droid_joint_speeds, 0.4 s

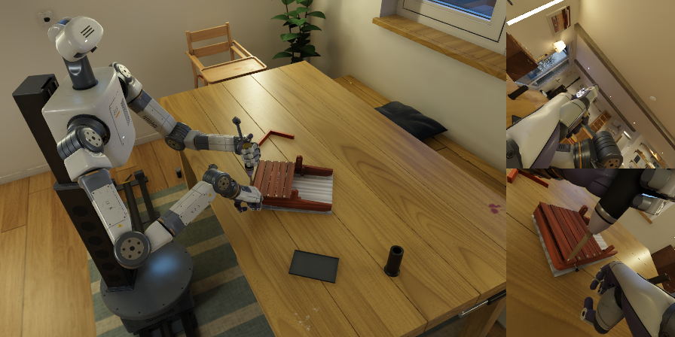R joints 31 45 -41 110 40 -67 24, 542 -198 69, 0 0 -100, 93 36 1, 7, tips 18 31 107, 18 62 107, 6 43 74, -10 40 66, -22 39 59. L joints 32 -1 -32 74 126 -51 -11, 519 -153 278, -52 -82 24, -84 44 -33, 0, tips 69 -93 80, 22 -48 85, 5 -40 79, -11 -41 78, -29 -44 74. Torso joints 680. Base. Camera 565 -1159 1037, 0 78 -63, 100 -6 -7

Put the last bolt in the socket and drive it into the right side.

[0.00, 0.00, 0.00, 0.00, 0.00, 0.00, 0.00, 0.93, 0.000, 0.000, 0.000, 0.000, 0.000, 0.000, 0.000, 0.000, 0.000, 0.000, 0.000, 0.000, 0.000, 0.000, 0.000, 0.01, -0.01, 0.01, -0.05, 0.01, -0.02, -0.03, 1.00, 0.000, 0.000, 0.000, 0.000, 0.000, 0.000, 0.000, 0.000, 0.000, 0.000, 0.000, 0.000, 0.000, 0.000, 0.000, 0.000, 0.000, 0.000, 0.000]
